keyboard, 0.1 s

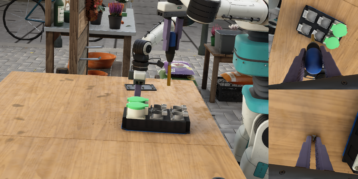R 42 591 1794, -4 100 0, 1 0 -100, 11. L 154 298 1650, -3 100 9, -86 2 -52, 36. Base. Camera 1363, 2 27 96, 100 -6 0

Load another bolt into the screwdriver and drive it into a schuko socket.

R> x11 L> x10
